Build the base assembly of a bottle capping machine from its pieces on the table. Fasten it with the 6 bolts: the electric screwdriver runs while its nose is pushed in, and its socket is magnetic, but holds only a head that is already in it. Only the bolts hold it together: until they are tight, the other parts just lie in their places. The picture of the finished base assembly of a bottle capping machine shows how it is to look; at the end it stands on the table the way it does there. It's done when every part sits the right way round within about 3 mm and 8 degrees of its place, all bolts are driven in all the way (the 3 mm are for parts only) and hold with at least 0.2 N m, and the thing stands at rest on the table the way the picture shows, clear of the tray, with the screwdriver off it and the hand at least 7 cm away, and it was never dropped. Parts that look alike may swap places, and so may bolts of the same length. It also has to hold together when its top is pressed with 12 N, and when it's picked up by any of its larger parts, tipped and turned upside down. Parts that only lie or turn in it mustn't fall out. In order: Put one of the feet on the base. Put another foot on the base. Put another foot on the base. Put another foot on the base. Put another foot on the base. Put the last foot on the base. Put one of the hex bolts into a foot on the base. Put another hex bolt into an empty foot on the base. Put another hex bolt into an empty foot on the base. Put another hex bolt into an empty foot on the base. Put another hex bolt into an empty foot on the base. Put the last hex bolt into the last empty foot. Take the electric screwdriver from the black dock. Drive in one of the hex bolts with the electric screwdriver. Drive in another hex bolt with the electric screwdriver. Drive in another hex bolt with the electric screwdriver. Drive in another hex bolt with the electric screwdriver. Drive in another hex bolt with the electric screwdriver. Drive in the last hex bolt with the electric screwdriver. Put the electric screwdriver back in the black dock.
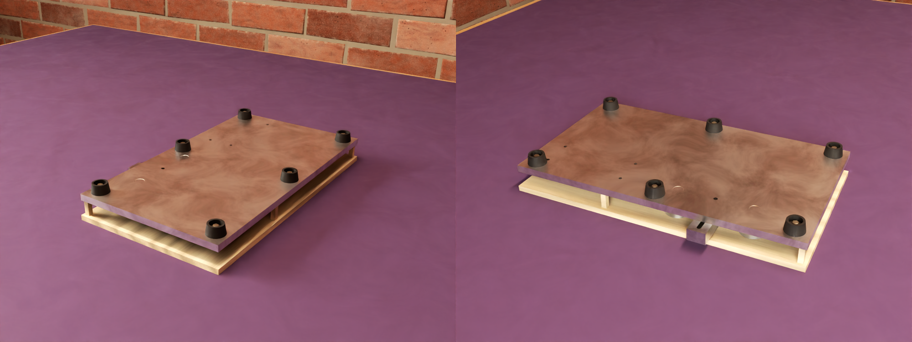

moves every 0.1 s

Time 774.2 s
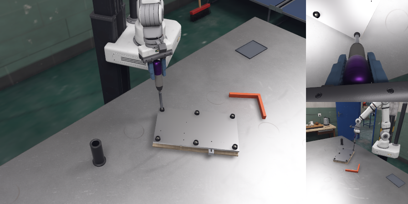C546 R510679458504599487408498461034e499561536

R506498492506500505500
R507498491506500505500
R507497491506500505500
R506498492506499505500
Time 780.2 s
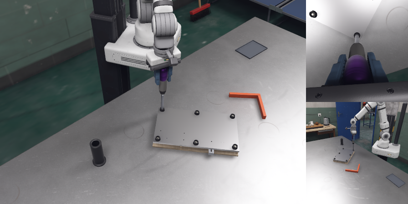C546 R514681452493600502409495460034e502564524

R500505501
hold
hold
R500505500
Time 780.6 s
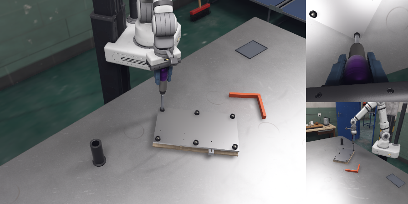C546 R514681452493600502409495460034e502564524

hold
R500505500
hold
R500506500
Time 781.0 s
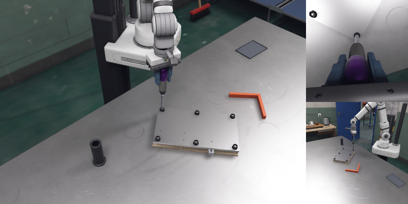C546 R514681452493600502409495460034e502564524

hold
R500505500
hold
R500505501
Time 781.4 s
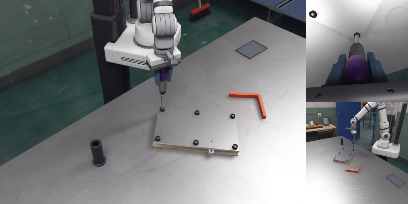C546 R514681452493600502409495460034e502564523

hold
hold
R500506500
hold
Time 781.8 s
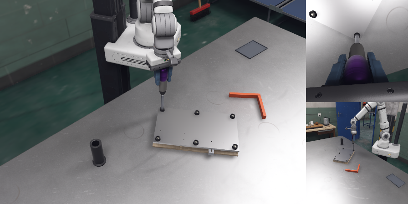C546 R514681452493600502409495460034e502564524

R500505500
hold
hold
hold
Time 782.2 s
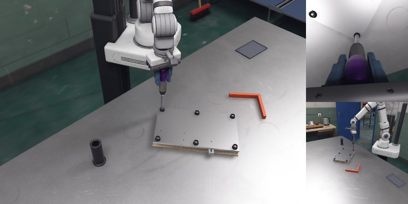C546 R514681452493600502409495460034e502564523

R500506500
hold
R500505500
hold
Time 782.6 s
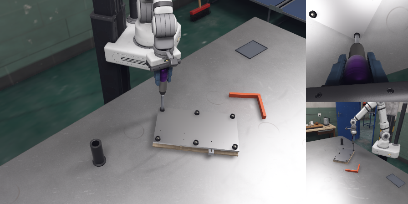C546 R514681452493600502409495460034e502564523

hold
R500505501
hold
R500506500
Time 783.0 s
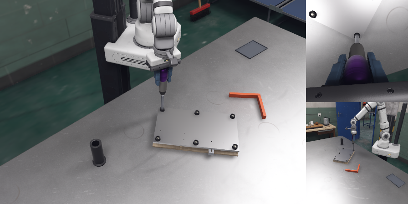C546 R514681452493600502409495460034e502564523

R500505500
hold
hold
hold
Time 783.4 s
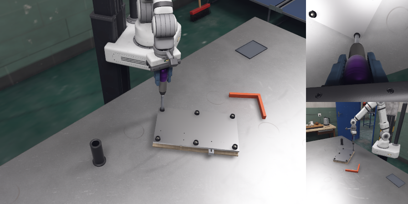C546 R514682452493600502409495460034e502565523

R500506500
hold
R500505500
hold
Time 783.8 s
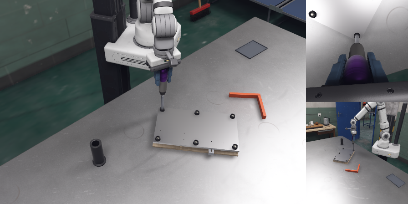C546 R514682452493600502409495460034e502565523

hold
hold
R500505500
hold
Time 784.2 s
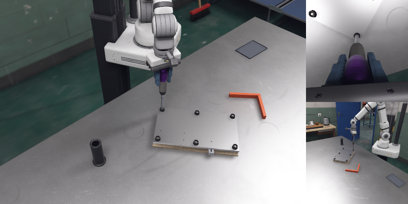C546 R514682452493600502409495459034e502565523

hold
hold
hold
hold
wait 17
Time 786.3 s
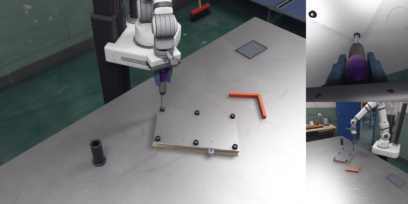C546 R514682452493600502409495460034e502565523

hold
hold
hold
hold
